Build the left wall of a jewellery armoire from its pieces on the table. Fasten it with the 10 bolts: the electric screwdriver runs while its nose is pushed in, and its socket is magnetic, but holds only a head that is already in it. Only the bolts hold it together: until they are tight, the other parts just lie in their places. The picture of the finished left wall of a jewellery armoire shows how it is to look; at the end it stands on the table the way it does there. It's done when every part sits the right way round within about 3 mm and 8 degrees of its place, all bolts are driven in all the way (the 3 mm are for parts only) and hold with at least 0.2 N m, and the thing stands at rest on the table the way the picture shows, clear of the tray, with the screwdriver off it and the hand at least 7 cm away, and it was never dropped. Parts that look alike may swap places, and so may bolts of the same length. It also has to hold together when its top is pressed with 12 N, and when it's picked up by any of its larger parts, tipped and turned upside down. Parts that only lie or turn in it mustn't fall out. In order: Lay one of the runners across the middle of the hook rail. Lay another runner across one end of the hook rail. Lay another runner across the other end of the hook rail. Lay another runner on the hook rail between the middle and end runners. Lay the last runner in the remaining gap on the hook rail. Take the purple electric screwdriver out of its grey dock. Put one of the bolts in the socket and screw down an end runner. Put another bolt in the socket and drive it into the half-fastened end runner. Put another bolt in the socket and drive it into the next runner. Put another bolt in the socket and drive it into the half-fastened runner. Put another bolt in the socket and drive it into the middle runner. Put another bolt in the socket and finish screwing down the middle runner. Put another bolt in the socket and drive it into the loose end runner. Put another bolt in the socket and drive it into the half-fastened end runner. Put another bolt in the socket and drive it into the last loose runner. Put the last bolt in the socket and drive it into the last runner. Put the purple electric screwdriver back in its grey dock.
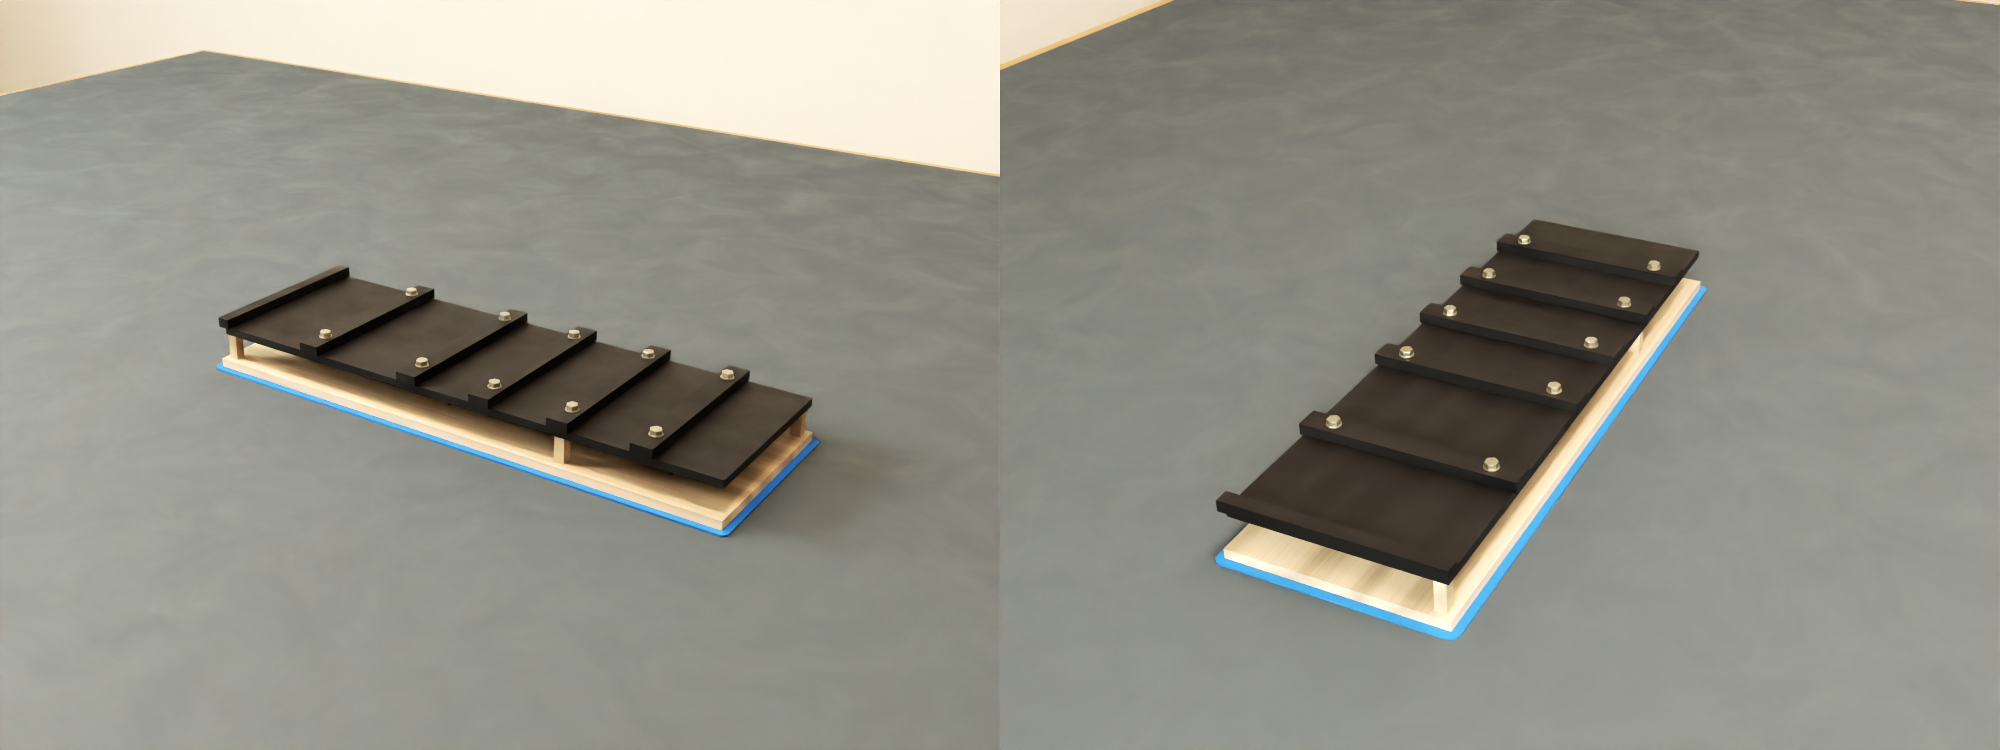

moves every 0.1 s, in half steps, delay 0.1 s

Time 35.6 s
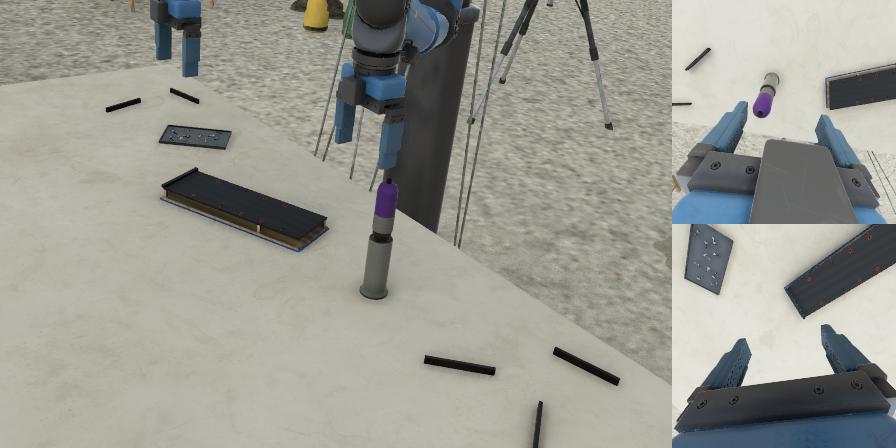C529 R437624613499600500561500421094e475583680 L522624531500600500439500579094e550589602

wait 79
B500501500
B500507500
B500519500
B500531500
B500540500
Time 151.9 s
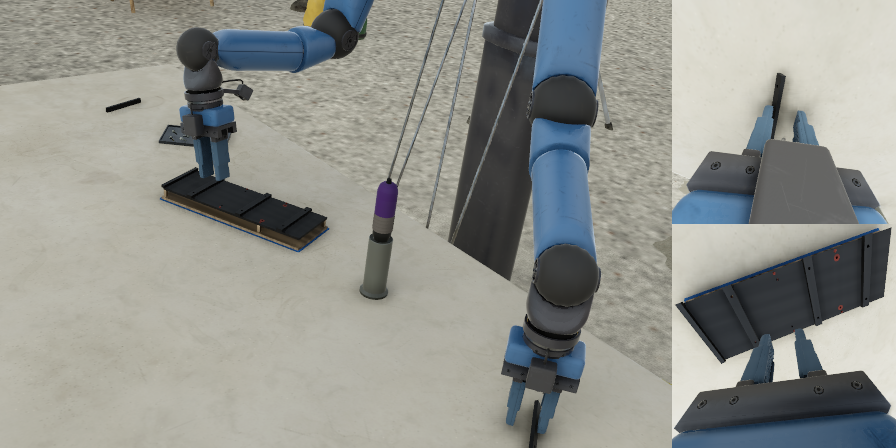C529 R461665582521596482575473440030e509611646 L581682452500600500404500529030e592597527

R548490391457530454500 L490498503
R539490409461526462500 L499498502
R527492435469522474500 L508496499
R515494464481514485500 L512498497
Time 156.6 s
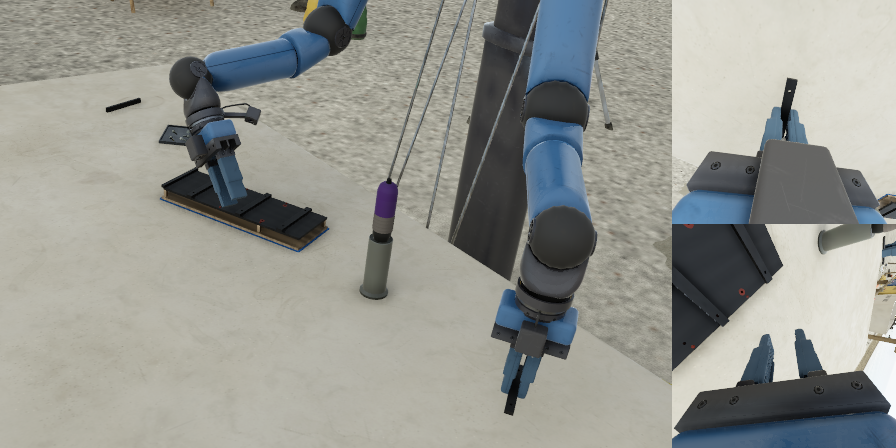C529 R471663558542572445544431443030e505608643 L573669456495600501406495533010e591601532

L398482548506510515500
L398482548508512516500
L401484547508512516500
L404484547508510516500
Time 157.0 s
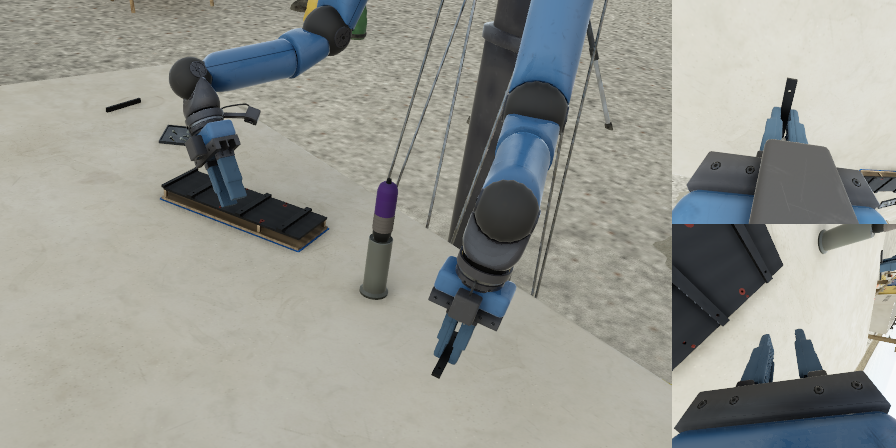C529 R471663558542572445544431442030e505608643 L550665466484598507410483540010e586603537

L406482547508510516500
L406480547508512516500
L404480547508512516500
L403480551508510516500
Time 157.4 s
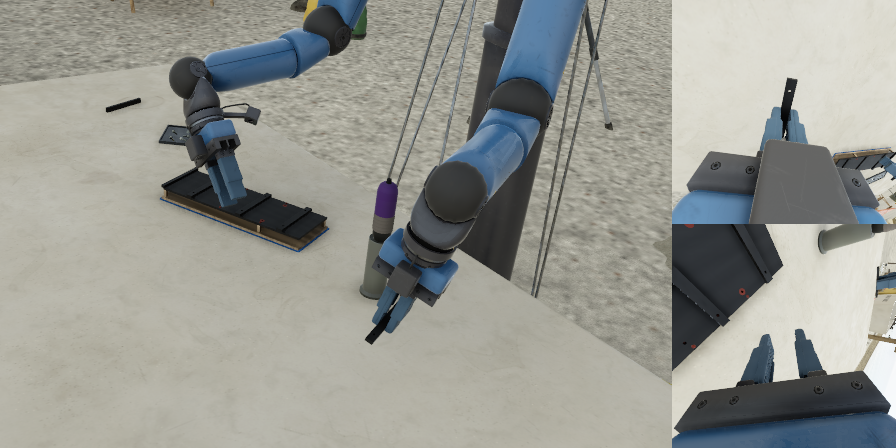C529 R471663558542572445544431442030e505608643 L529661477474596514416470546010e580604540

L405482558509510514500
L410482565509512514500
L415478568511512516500
L423478574512512517500
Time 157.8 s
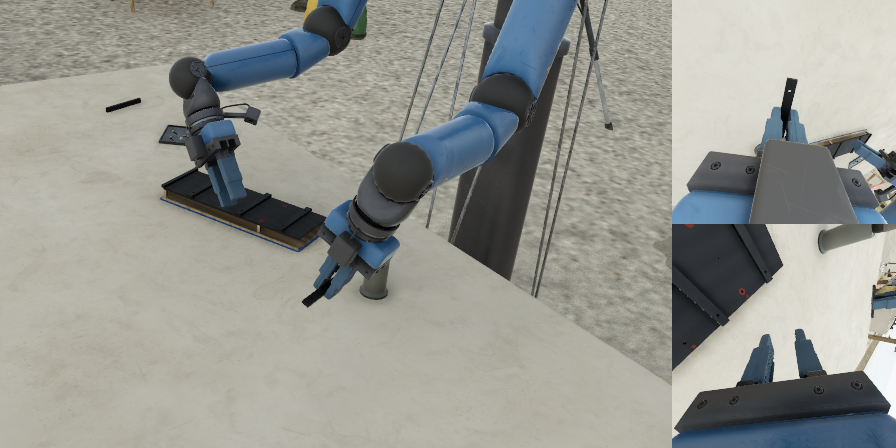C529 R471663558542572445544431442030e505608643 L509657490466591523424459551010e574603542

L432478582512512517500
L446480590512514517500
L458480594511514516500
L469478600512512514500
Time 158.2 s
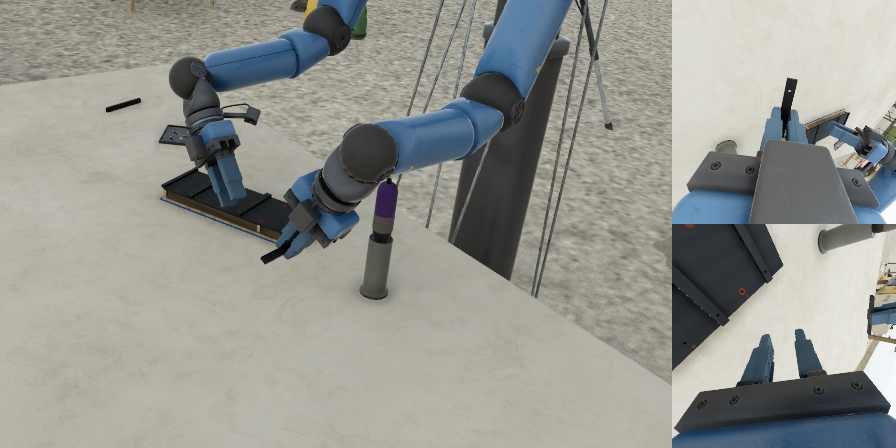C529 R471663558542572445544431442030e505608643 L495653508458584534435446553010e571605548

L478474601513512515500
L488474601515512514500
L497478603513512513500
L501480607513512513500
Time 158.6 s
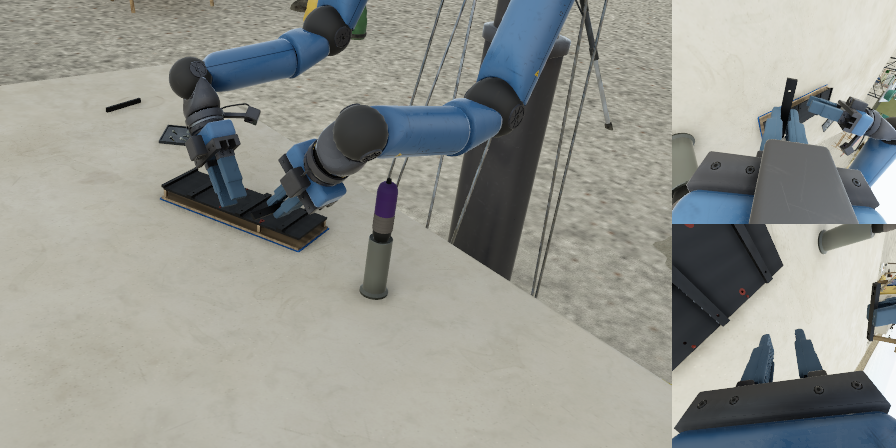C529 R471663558542572445544431442030e505608643 L491648530453576545446435553010e575610558

L502480605513512513500
L504480606514512511500
L507482609514512511500
L502482605514510511500
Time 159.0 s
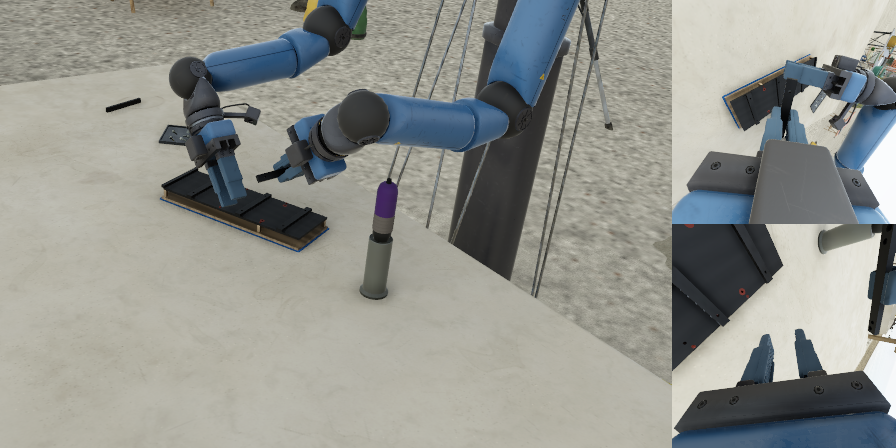C529 R471663558542572445544431442030e505608643 L491644554451567556457426551010e581614568

L495482599517508513500
L486484580517506513500
L479490557517502513500
L480494533513500510500
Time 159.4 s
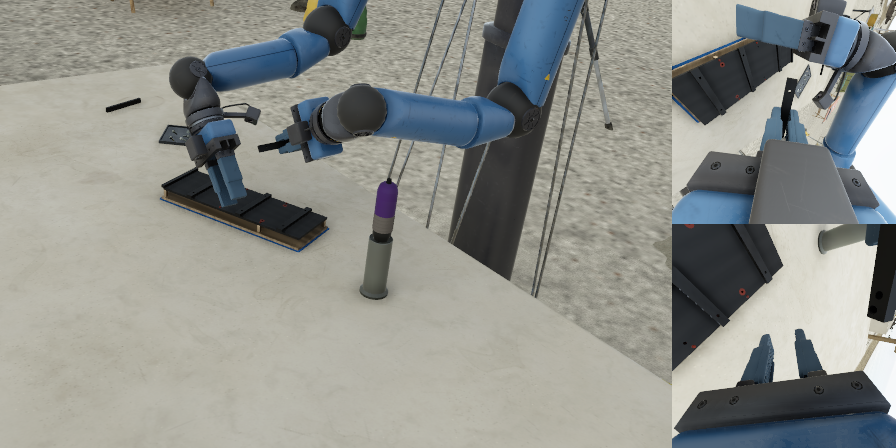C529 R471663558542572445544431443030e505608643 L489640574449555566467416544010e587616576

L490498513506500505500
hold
L501500498
hold
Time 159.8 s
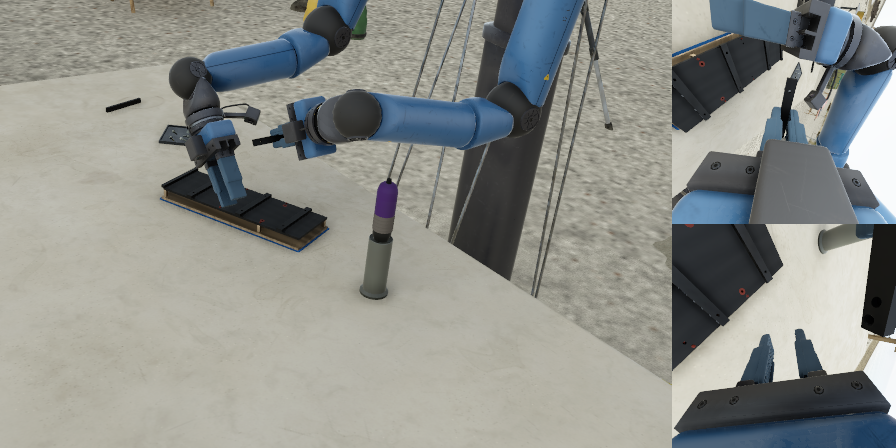C529 R471663558542572445544431442030e505608643 L487640577447550569470413540010e587616576

hold
hold
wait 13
R496500505502500501500 L500502500497504498500
R487500520506500505500 L502506501487512490500
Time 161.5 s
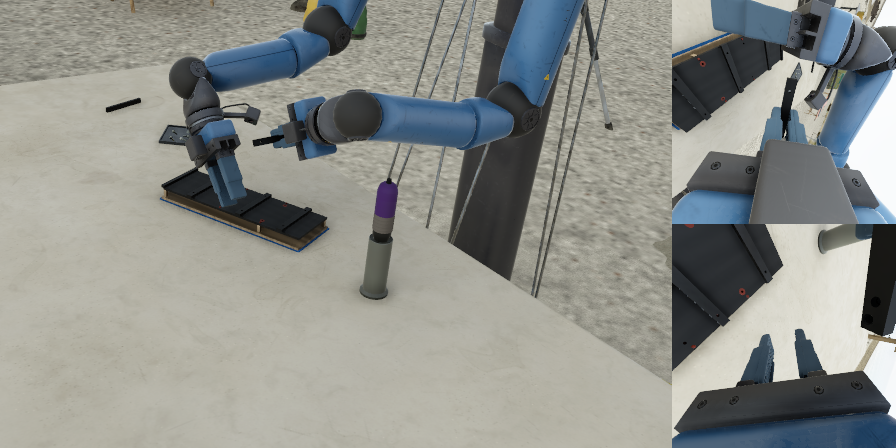C529 R471663558542573445544431442030e505608643 L487640577447550569470414540010e587616576

R476500542511498509500 L504512501477522485500
R466500564517496513500 L507516500463532479500
R464500583521494516500 L510520500453540476500
R465500594519492517500 L510520497449546478500
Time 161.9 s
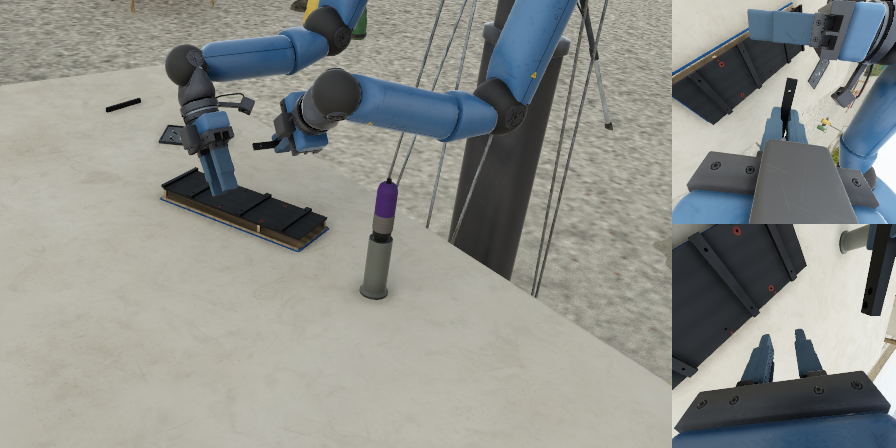C529 R465663569536581454550441437030e506609645 L489643577468570564470429563010e580615574

R468502601519490517500 L508518496448548483500
R471502604521488516500 L506518495447548487500
R471502604521488516500 L505518494449550494500
R471500604519488517500 L503518492453554499500
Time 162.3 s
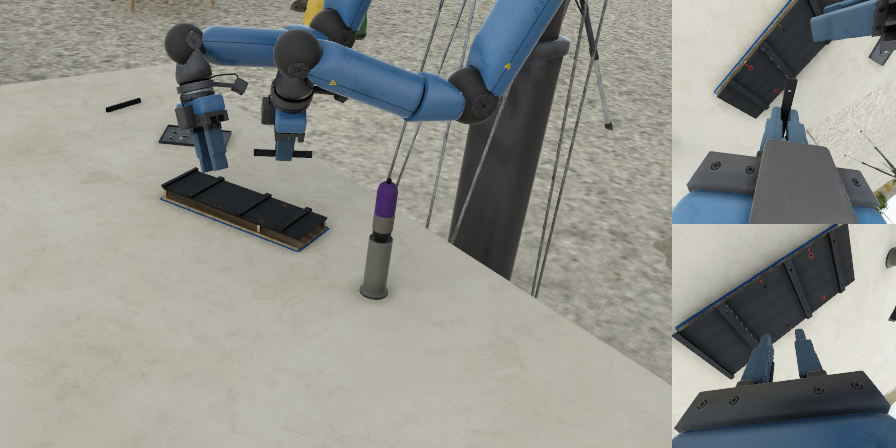C529 R458663591529591469562457434030e508612652 L490647576496593537492463592010e568611574

R472500605518488516500 L502518491458558503500
R471498604517490518500 L499518494464562508500
R469500602518490519500 L497518498471566511500
R467500598518488519500 L497520500481568508500
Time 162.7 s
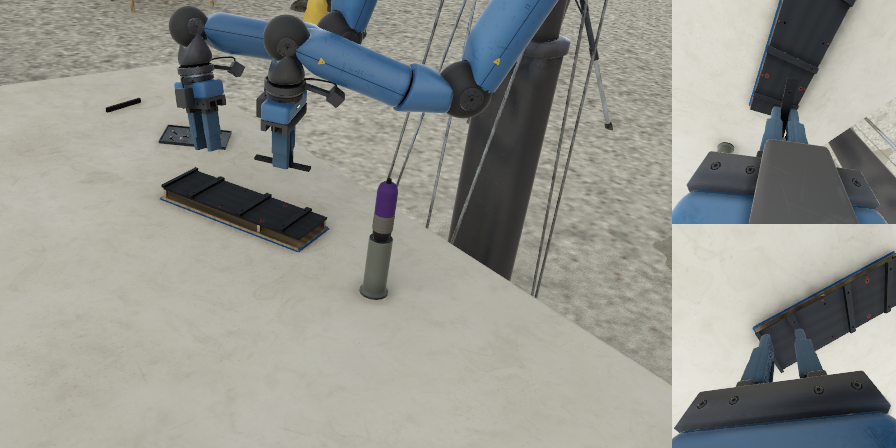C529 R452663614518597482571475434030e512614658 L490651574503600508536492593010e566610579

R470500595518488519500 L496522502490570507500
R472500592518490519500 L495524504496572505500
R477498583517490518500 L495524504499572502500
R483498565512492514500 L495524504500572500500
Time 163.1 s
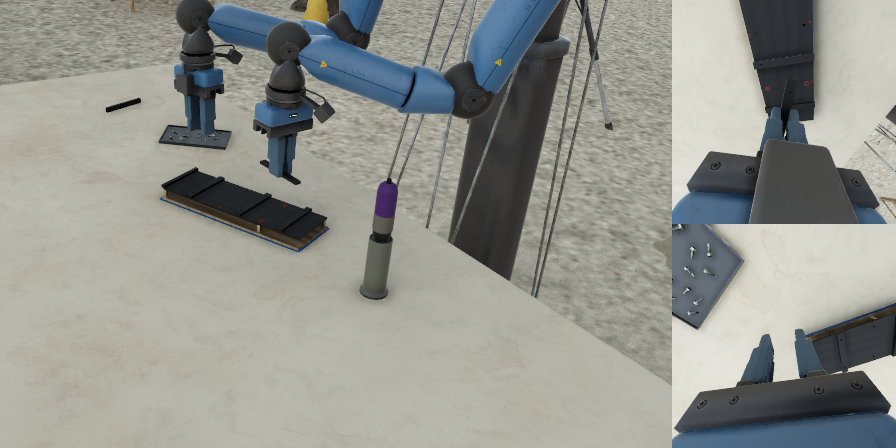C529 R445663634505600496578493438030e516615662 L489656575500600500579500561010e568611581

R489498544507494510500 L495524506500574500500
R493498522 L498528506500574500500
L498530506500572500500
R500500500 L499530504500572500500
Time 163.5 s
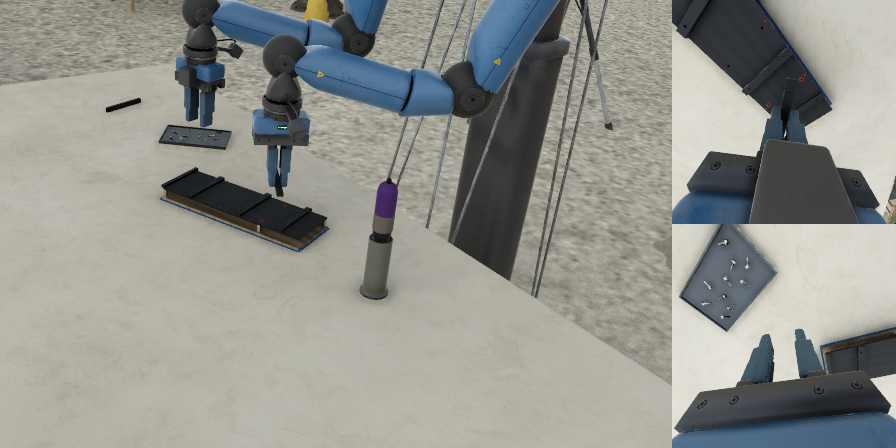C529 R443663642499600500581501441030e519616665 L488662576501600499600499510010e567611582

L498530503502570501500
L498534503502566501500
L498538503500554500500
L499542504500532500500
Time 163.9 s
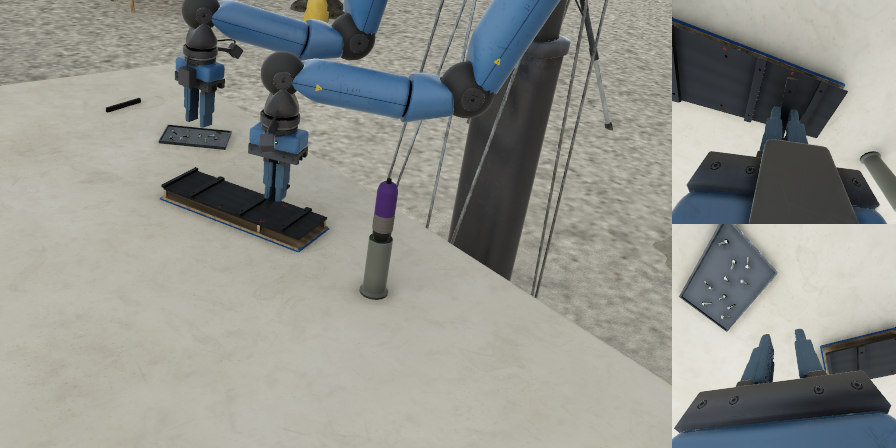C529 R443663642499600500581501441030e519616665 L488670576501600500592499460010e568611582

L500538503500512500500
L502520501
L500504500
hold
